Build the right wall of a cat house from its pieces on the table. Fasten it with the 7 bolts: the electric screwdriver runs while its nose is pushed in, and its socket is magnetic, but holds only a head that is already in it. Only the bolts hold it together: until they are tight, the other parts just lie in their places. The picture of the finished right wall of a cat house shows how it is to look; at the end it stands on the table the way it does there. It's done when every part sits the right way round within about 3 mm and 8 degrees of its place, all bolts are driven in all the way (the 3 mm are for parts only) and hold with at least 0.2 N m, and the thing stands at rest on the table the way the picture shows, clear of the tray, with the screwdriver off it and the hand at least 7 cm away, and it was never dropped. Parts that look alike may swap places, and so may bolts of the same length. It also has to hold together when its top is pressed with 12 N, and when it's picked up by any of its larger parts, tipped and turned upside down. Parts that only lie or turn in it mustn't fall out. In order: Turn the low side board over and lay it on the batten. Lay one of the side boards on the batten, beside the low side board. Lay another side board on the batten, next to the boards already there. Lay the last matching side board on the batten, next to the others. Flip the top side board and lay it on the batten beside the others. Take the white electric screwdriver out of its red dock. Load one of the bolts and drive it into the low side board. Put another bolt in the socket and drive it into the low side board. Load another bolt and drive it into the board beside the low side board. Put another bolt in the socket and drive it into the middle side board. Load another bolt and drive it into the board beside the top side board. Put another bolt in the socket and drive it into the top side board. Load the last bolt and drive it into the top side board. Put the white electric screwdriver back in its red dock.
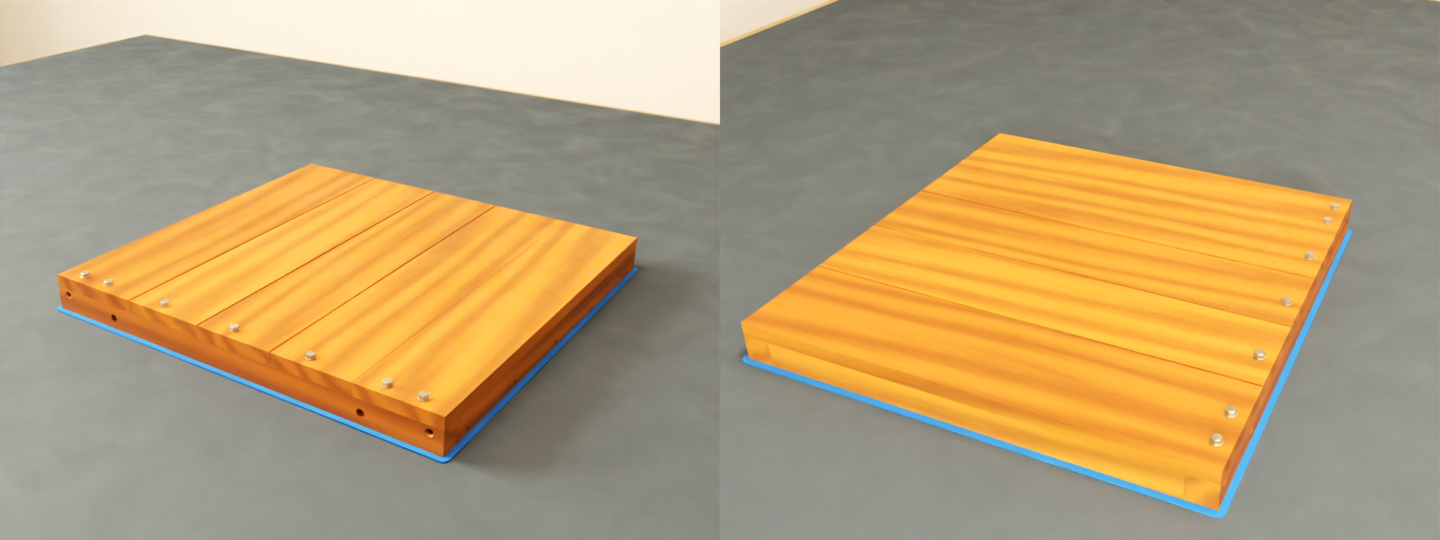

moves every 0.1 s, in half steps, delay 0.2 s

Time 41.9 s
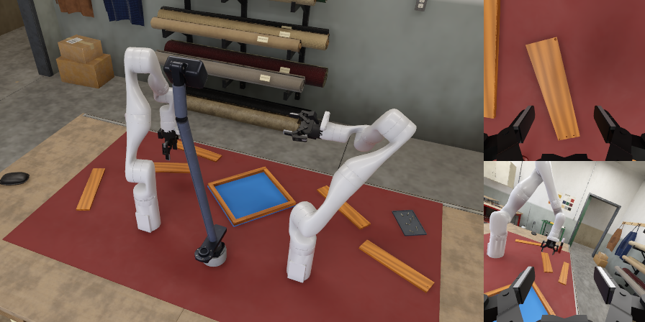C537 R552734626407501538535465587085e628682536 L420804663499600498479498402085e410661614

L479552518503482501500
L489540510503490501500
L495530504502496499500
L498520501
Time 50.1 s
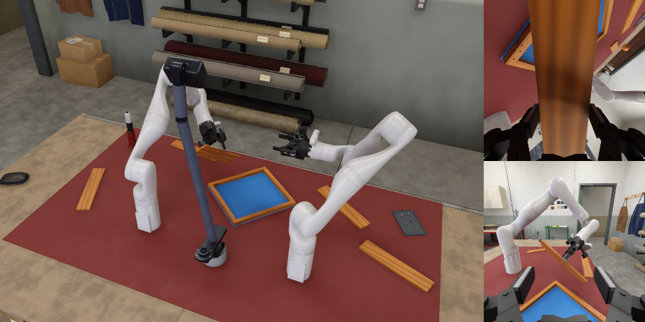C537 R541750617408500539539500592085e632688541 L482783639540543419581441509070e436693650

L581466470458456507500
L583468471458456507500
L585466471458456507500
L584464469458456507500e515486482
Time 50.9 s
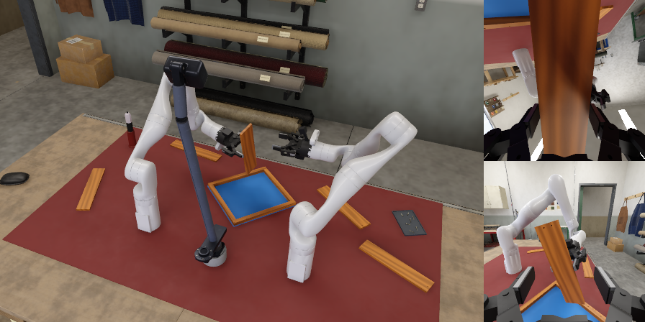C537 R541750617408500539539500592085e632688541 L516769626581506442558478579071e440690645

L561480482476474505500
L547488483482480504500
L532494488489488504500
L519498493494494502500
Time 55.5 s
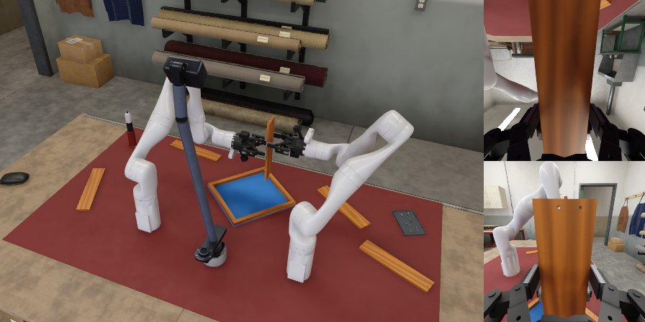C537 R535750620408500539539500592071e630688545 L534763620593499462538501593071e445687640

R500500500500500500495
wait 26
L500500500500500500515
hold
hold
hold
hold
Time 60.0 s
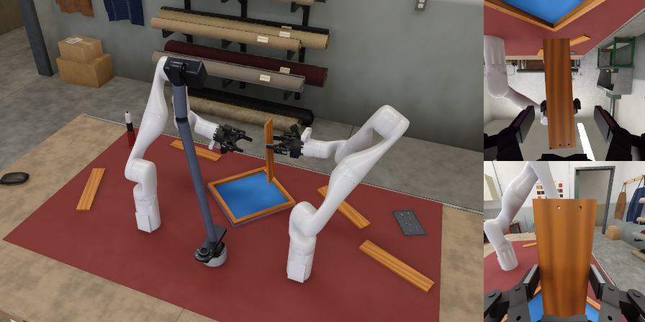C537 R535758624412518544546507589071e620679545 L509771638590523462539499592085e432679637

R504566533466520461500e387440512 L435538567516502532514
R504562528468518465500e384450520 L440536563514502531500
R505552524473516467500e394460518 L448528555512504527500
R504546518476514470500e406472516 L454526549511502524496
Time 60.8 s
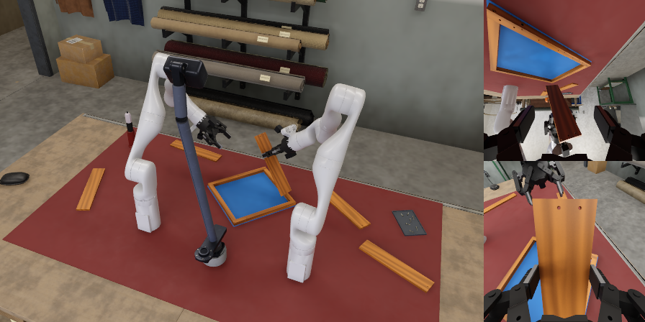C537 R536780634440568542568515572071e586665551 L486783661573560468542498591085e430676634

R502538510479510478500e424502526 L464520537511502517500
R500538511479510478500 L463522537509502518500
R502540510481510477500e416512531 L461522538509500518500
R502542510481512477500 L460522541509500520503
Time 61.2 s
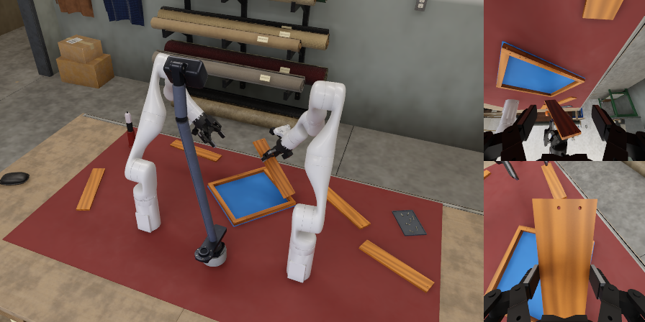C537 R537789637456583534576514564071e567664558 L477788669563572471544497590080e432677635

R500544511478512476500e401526539 L456524542509502520503
R502548510475512473500e391536545 L453526545510502522503
R499550509474512471500e385548547 L450528548511502524495
R502554512474512471500 L445530559514502527500
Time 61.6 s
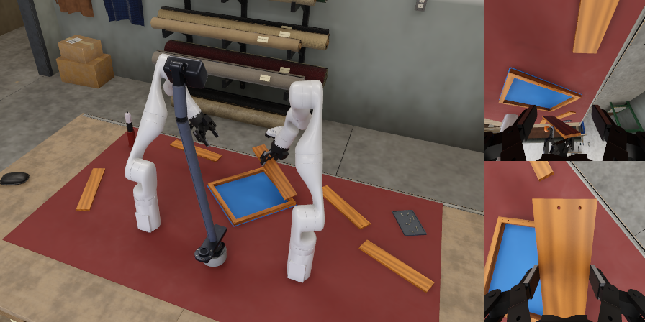C537 R537797639472593524583511555071e548669566 L468793678552582476545498589083e434679636

R504558511474512471500 L432536570516502531500
R505558509478510476500 L425538575517502534500
R502554506482508481500e441562543 L428538571517502534500e538532516
R503544503490506489500 L433540567516502532500
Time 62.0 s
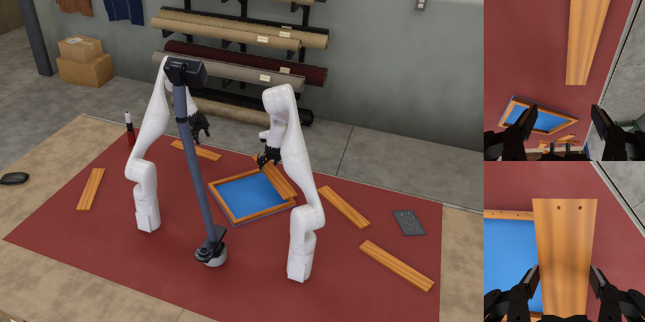C537 R538806642491599510588504547071e533679573 L457799689537591483546498589079e437682638

R501534502493502494500 L434542565516502531503
R503524501 L446538556512502527500
R500518500 L455538546511502524500
R502512499 L468538535509502518500
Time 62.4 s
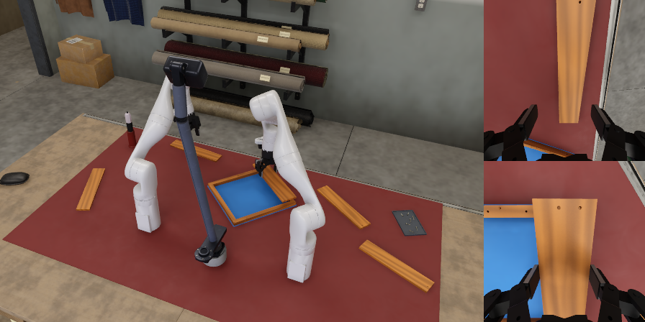C537 R538816643500600501590499543071e525688580 L443807703515599493548499588079e444688642

R502508499 L477536525507500512496
L488532513505500507500
L494524507
L500518500503500501506
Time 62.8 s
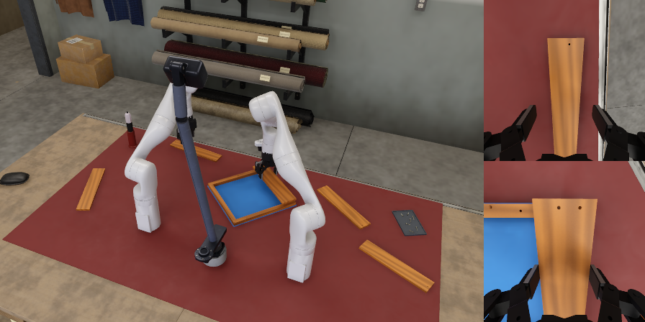C537 R538819643501600501590499543071e525690582 L435815711502600498549501587082e448695646

L499512498
L499508498500500500500
hold
hold
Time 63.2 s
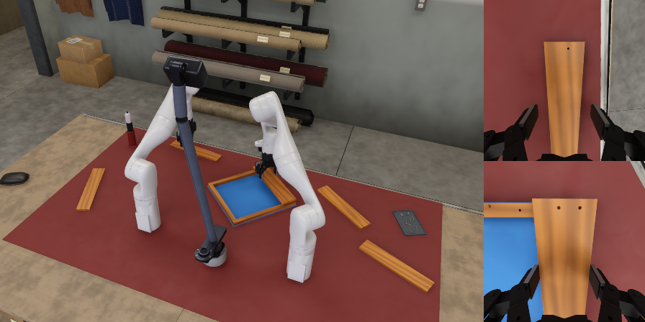C537 R538819642500600501590499543071e525690582 L434819712500600500549500587077e449697647

R500500500
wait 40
R500502500 L500508500
R499506498 L500516500
R501510497499500503500 L500526500
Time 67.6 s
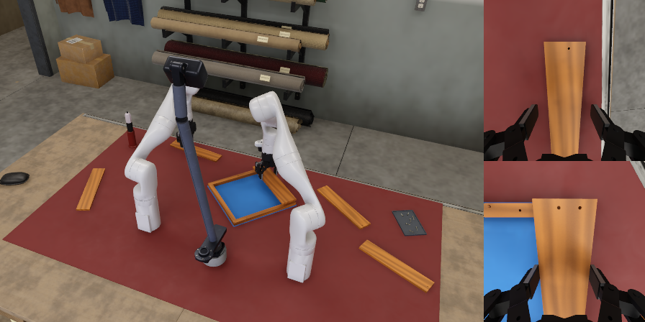C537 R538819643500600501590499543071e525690582 L434820712501600500549500587077e449697647

R501510497 L498528501
R503508501 L501522502
R498508501 L500512500
R500506500
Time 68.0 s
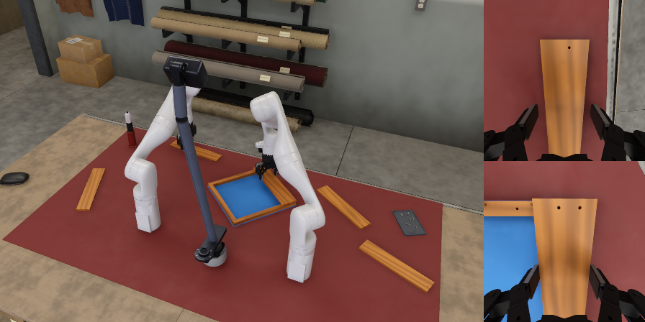C537 R538821642499600501590501543071e526691583 L434825712500600500549500587077e449700649

hold
R500502500
hold
R500502500500500500500 L501500502
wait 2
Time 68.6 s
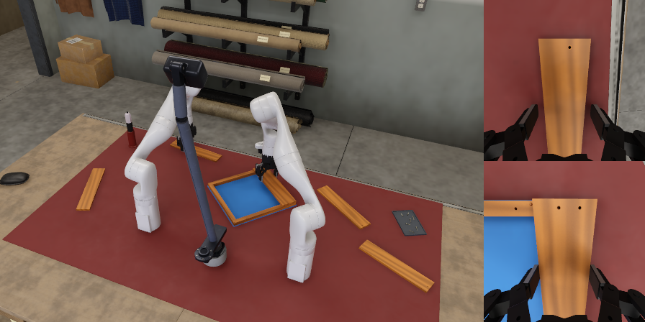C537 R538822642499600500590500543071e526691583 L434826712500600500549500587077e449700649

hold
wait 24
R500502500500500500514 L500500500500500500477
R500502500500500500508
hold
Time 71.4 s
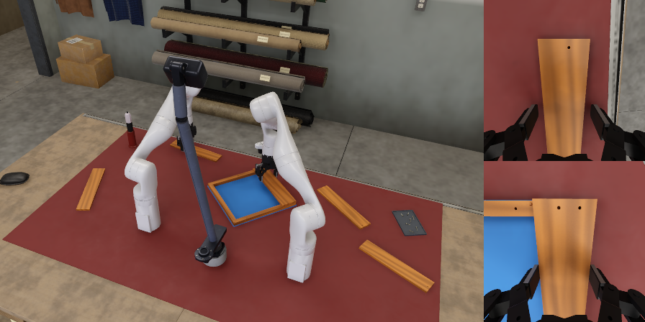C537 R538822642500600501590500543071e526691583 L434826712500600500549500587077e449701650

hold
hold
hold
hold
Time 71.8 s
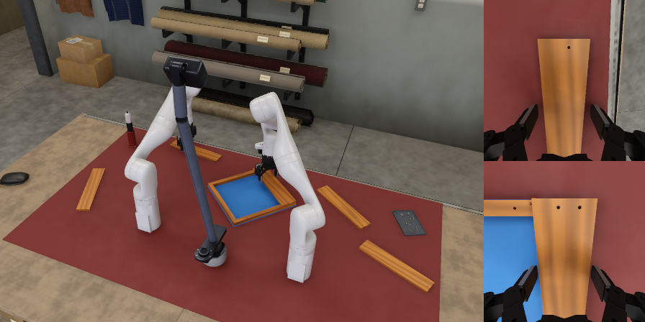C537 R538822642500600501590500543079e526692583 L434826712500600500549500587068e449701650

hold
hold
L500500500500500500495
hold
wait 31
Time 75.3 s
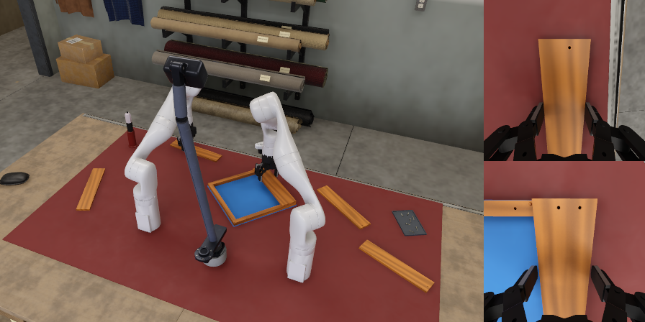C537 R538822642500600501590500543079e526691583 L434826712500600500549500587059e449701649

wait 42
R500496500 L499496498
R499490498 L499492498
R501480497 L500482500
R502472495 L501474502
R511468490 L504464499
R521468477500498500500e509474478 L510458492500502500500
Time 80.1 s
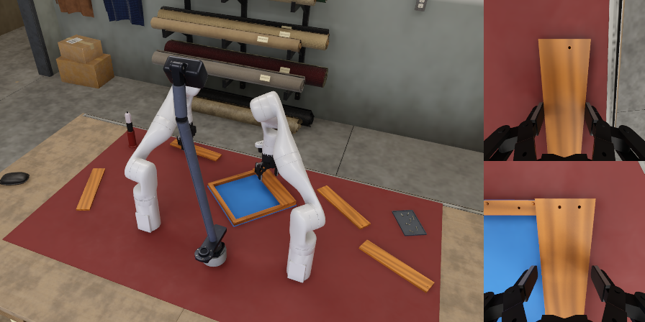C537 R538819642500600501590500543079e526689582 L434823712500600500549500587059e449699648

R535470462498496501500 L520458484502504499500
R541470451500496500500 L529464474501506497500
R554480438500496500500 L544468463501508497500
R563492428500496500500 L556476449499510498500
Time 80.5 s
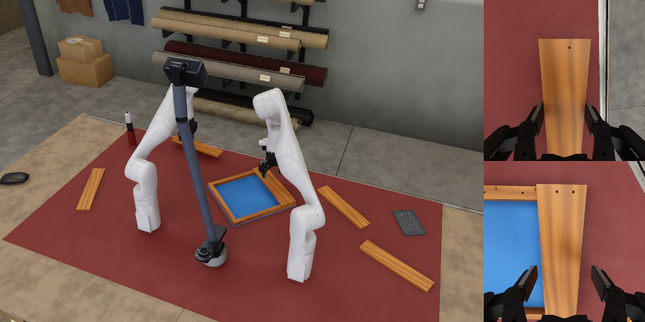C537 R545812634499600501589500545079e530682576 L438815709501600501551498586059e450693643

R569498421500494500500 L569486438500514500500
R568496419500494500500e539464468 L573494432502516499500e536472442
R573498422499494498500 L579498432503516497500
R578500422499494498500 L579502432501514497500
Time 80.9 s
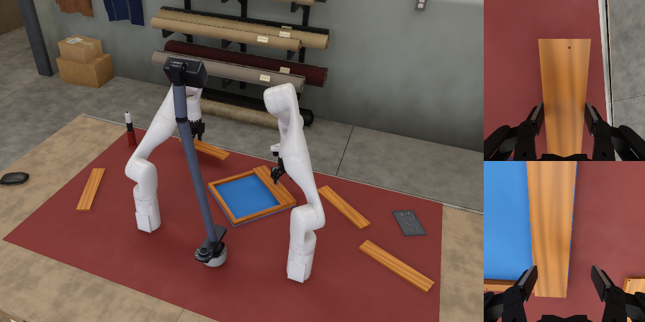C537 R558811619499600501587500549079e539673569 L451811697502600502559497580059e455686632

R575500421498494501500 L579498432501516497500
R573498422500494500500 L581496430501516497500
R573498422500494500500 L579494430501516497500
R575498421499494498500 L579494430501516497500
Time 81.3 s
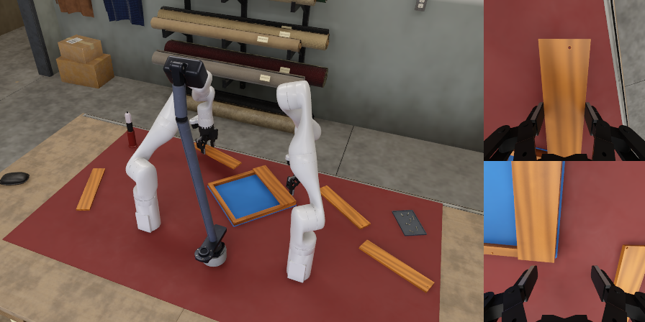C537 R572811604499600501585500552079e547669564 L466811685504600503567495574059e460682623

R575500421499496498500e548484474 L579494432503516497500
R575500421500496500503 L583498431501516497500
R577500420500494500500 L583498431501516497500
R574500424499494498500 L581500430501516497500
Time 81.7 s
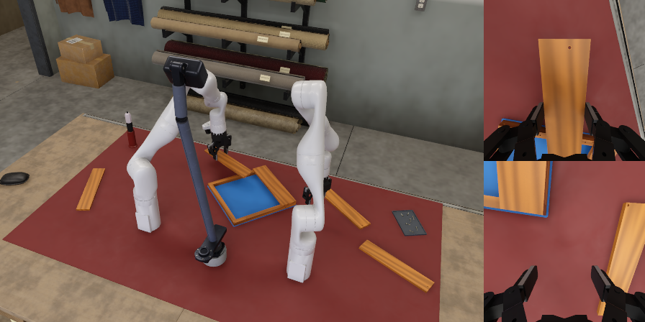C537 R590811586500600501583500556079e562663556 L485810668507600504576492565059e465678608

R572502422497494499495 L579500430503516497500e523498447
R570500423498494501500 L581498430503516497500
R572500422500494500500 L579498432501516497500
R575500421499496498500e550498473 L578500433500516496500
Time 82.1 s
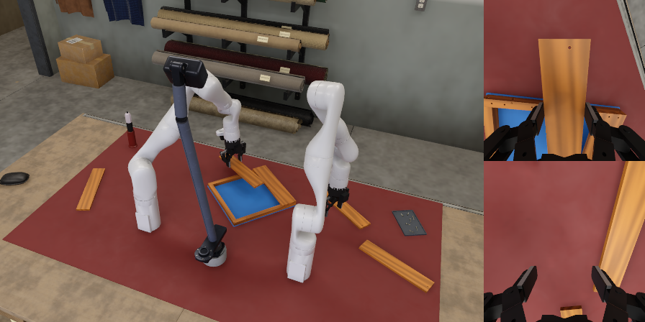C537 R604811571500600501580500559076e571662552 L500810656508600505582490557059e469677600

R575500419499496498500 L571504438501514497500
R575502419499494498500 L563506445501512497500
R575502419500494500500 L549510459501510497500
R575502419498494501500 L538514469501508497500
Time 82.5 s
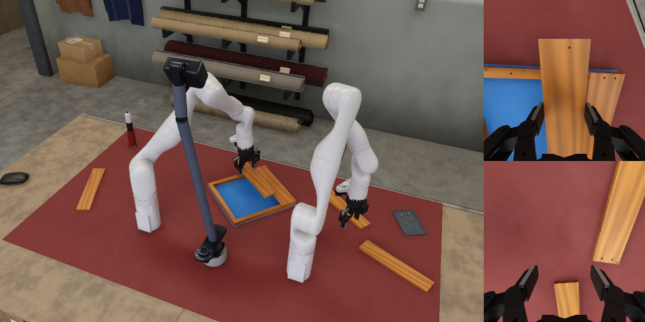C537 R619811555500600501578499563077e583661545 L515811642510599505587489548059e474678591

R571500421498494501500e550508473 L524518478
R568502424499496498500 L512520487499502498500
R562506432499496498500 L503520497
R553512442 L502516499
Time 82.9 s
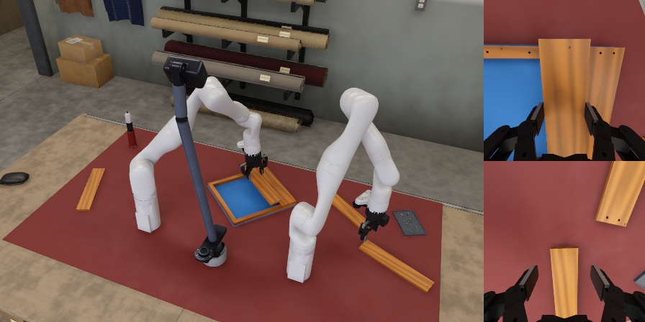C537 R636811536500600501575499566077e597662536 L522814636512599505589487543059e478681587

R542518457500498500500 L502510499
R529524468500498500500 L499508498
R518528479
R508526488
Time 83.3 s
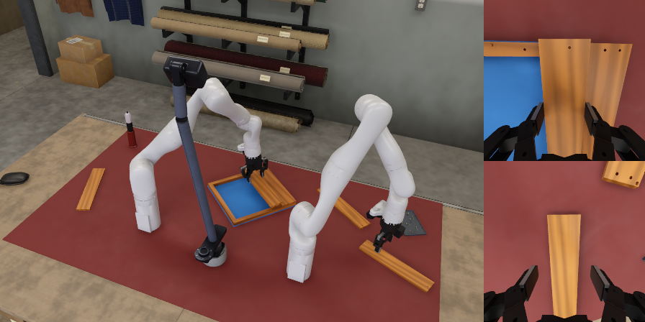C537 R645815526500600501573499568077e607666531 L522817635512599505589487543059e479682588

R503520497
R500514500
R501508502
hold
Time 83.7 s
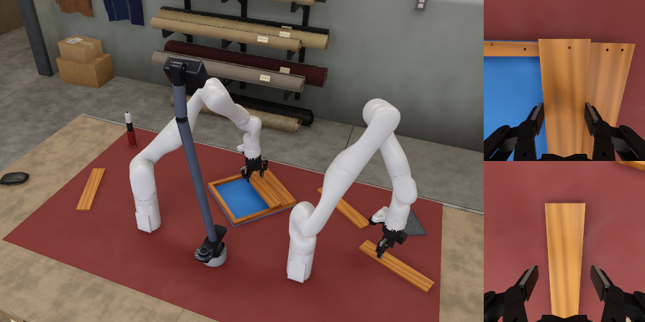C537 R646819525500600501573499568077e611668531 L522817635512599505589487543059e479682588

hold
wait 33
R500502500
R500508500 L500502500
R499518498 L500506500
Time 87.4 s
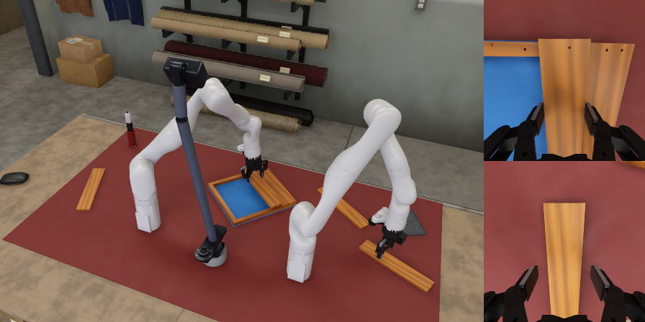C537 R646820525500600501573499568077e612669531 L522817635512599505589487543059e479682588

R499526498 L500510500501500502500
R500528500 L502510499
R501520502 L502508499
R500510500 L502506499
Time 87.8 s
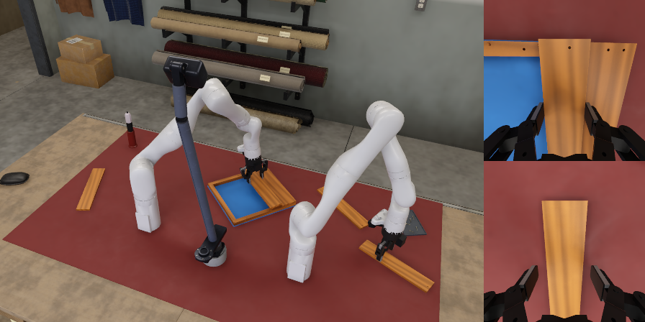C537 R646824525500600501573499568077e617671530 L522819635511599505589487543059e480683588

R501502502
L503502501
hold
hold
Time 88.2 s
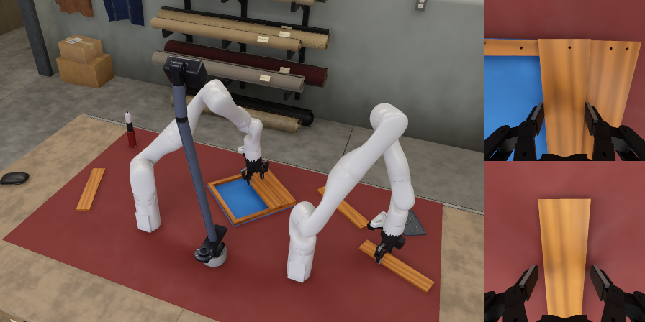C537 R646826525500600501573499568077e618672530 L523820635511599505589487543059e481684588

hold
hold
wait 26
R500500500500498500477 L502502499500500500515
L502502499500500500508
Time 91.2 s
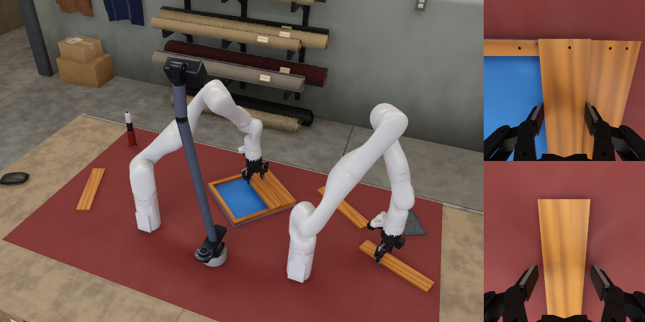C537 R646826525500600501573499568077e618672530 L523820635511599505590488543059e481684588

hold
hold
hold
R500500500500500500494 L498500501
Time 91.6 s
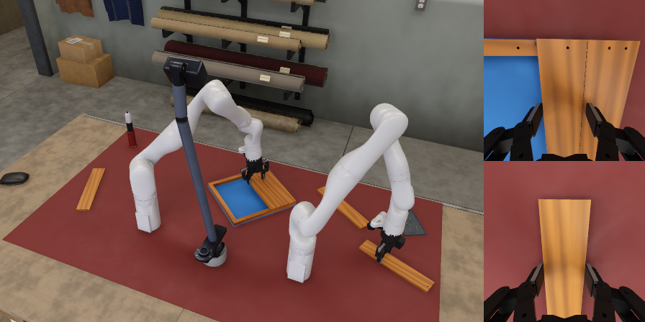C537 R646826525500600501573499569059e618672530 L523820635511599505590487543067e481684588

hold
hold
hold
hold
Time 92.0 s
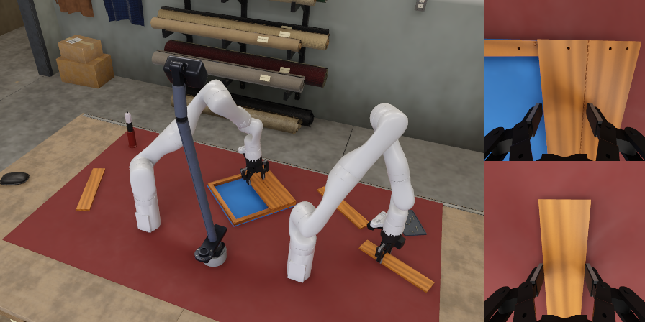C537 R646826525500600501573499569059e618672530 L523820636511599505590488543067e481684588

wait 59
R500496500 L500496500
R500492500e491496510 L500490500
R500482500 L498480501
R500472500 L494472502
R497464503498498501500 L481466505
R491460510498494501500 L466464506500502500500
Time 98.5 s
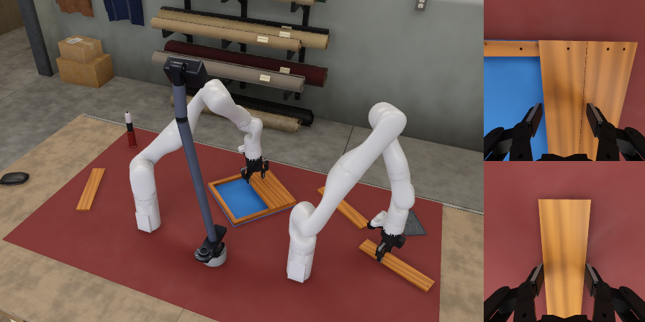C537 R646824525500600501572499569059e616671531 L523818635511599505590488543067e480683588

R480460520497484499500 L447468511500504500500
R469462531499476498500 L433474516501504502505
R455472546497466499500 L415488519499504503500
R447480558497460499500 L406494518499506503503
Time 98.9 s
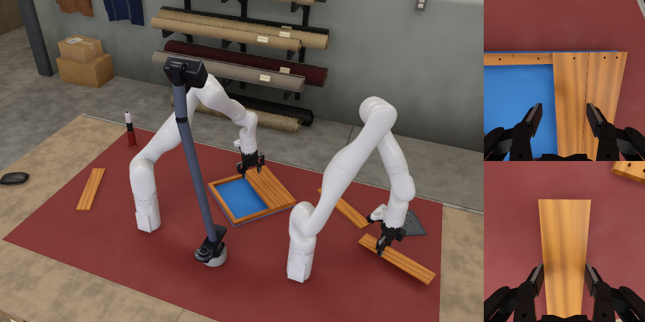C537 R643815528501600501567499574059e604665532 L514811637512599505590487541067e471675588

R436492568496452500500 L395500522499506503500
R430496575497446499500 L396500519499508503500e450476527
R425498579497444499500 L391500523499506503500
R423498575497444499500 L392500521501506502500
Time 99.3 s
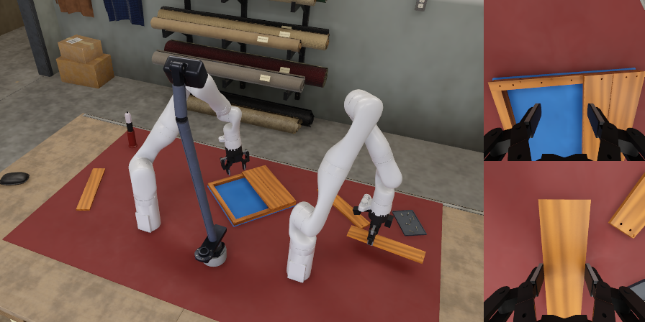C537 R633811539501600499545500589059e596662534 L497809641511599504592489538070e463670593

R425498575497444499500e449494529 L393502522501506502500
R425500575499444498500 L396504519499508503503
R427498574499444498500 L393502522499506503500
R427496574497444499500 L392500525499506503500
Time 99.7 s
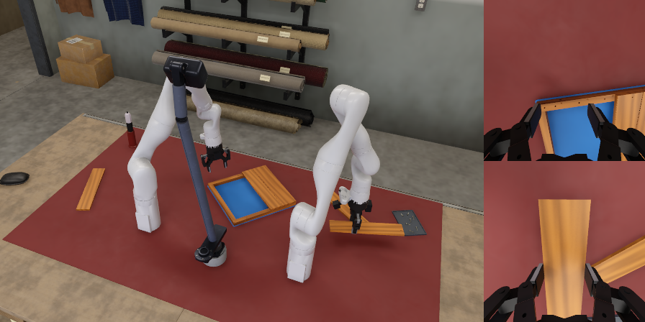C537 R616811557503600498500502600059e583660542 L472810646510599504594490532070e449665601

R425494575497444499500 L394498524499506503500
R419496570497444499500 L396500524499506503500
R415498563497444499500 L393498522501506504500
R413496558499444498500e451502518 L392498519500508504500
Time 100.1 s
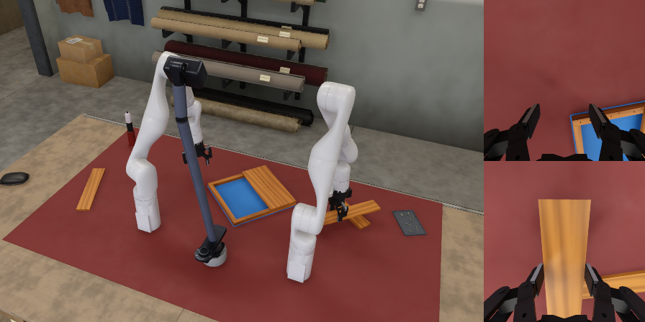C537 R600811572505600498460504592059e575660546 L450810651509600502596491528073e437663608

R407496549499444498500 L392498512499508503505
R403498542499444498500 L391502504499506503503
R401498537497444499500 L389502494501506502500e450496514
R398496536497444499500 L388502490501506502500
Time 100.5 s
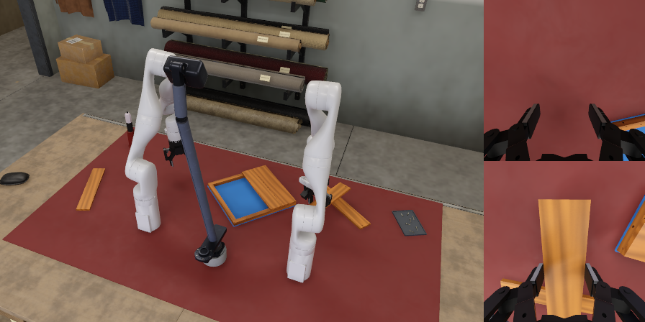C537 R581810584507600499427506568059e565660550 L427809654507600502597493523079e425662613

R397496538497444499500 L387502488499506503500
R398500536497444499500 L390502485499506503500
R401502537497444499500 L392502484500506504500
R400502535497444499500e457514522 L393500486500506504500
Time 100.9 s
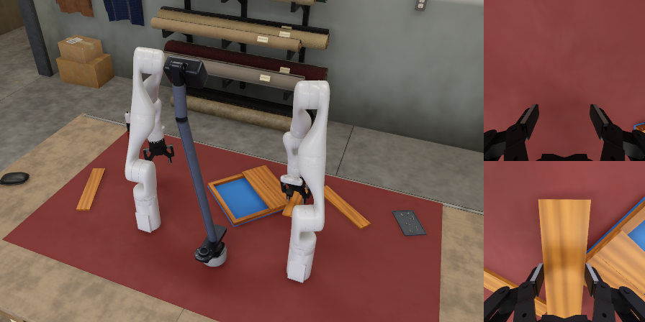C537 R562810590509600500408508538059e558661552 L407810652506600501598494518076e416662615

R401500537499444498500 L393500486499506503505
R403498538500446500500 L394500484499506503500
R411500535500450500500 L393502482499506503500
R422504531497456499500 L393502482499506503497
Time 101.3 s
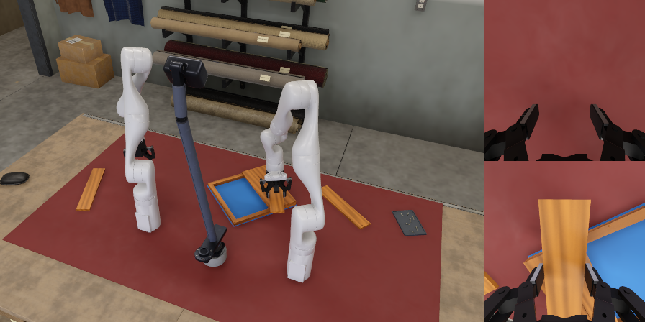C537 R538810599510600502401510492059e549665558 L381810649505600501599495513082e401662617

R436510522497466499500 L391504481499506503500
R452514515500474500500 L389504483501508502500
R469520507501482502500 L391504483501506502500
R484524504500490500500 L398504482499506503500
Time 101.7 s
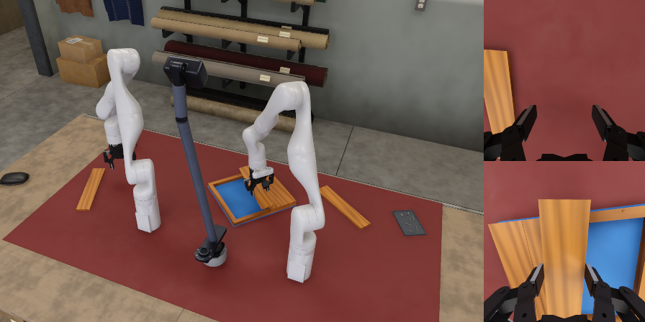C537 R523811604510599503407510463059e544669564 L359810645503600500600497508077e388665618

R494522502 L409508485499506503500
R498518501e485508506 L423514488499504503500
R502512499 L440520492501504502500
R500508500 L456524495
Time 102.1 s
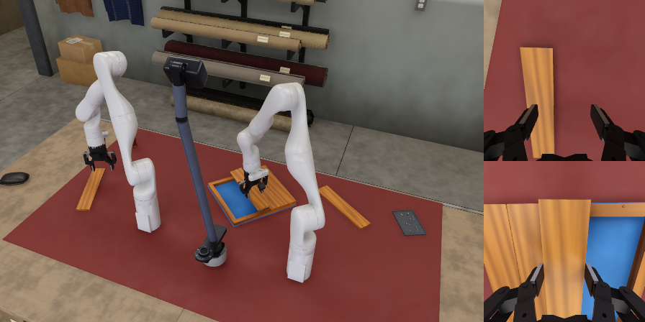C537 R520815605509599504410510457059e541672567 L340811642502600500600498504077e379668619

L473526495
L487524499501500502500
L496520501
L501514502
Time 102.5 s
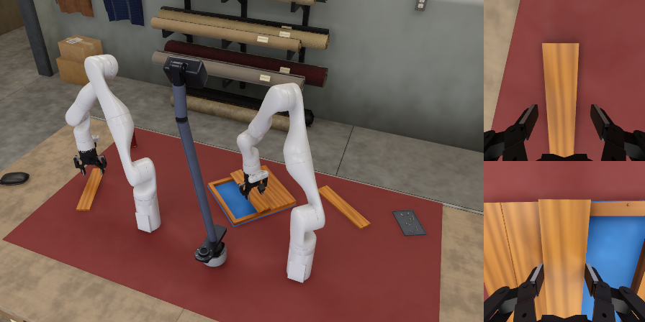C537 R520817605509599504410510457059e540672568 L330817640502600500600498502077e369673622

R500500500 L500508500
hold
hold
hold
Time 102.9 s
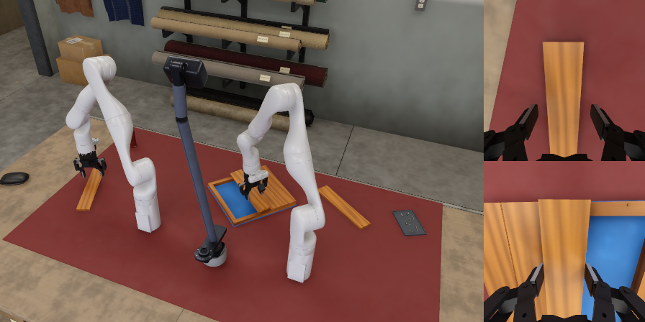C537 R520817605509599504410510457059e540673568 L330819641501600500600499502077e368674623

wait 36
L500502500
R500502500 L500508500
R502506499 L500518500
R502508499 L497526499498500501500
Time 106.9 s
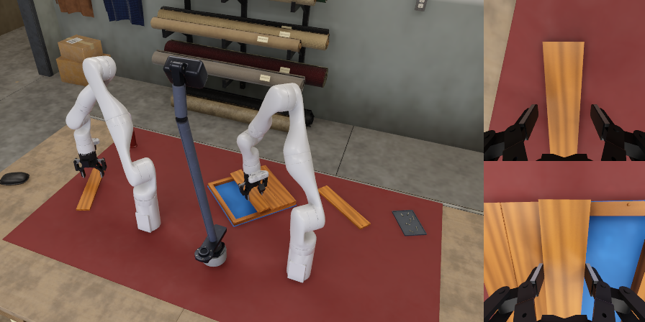C537 R520817605509599504410510457059e540673568 L330819641501600500600499502077e368674623

R500508500 L496526500
R500508500 L498520501
R501508502e507504508 L501510502501500502500
R503504501
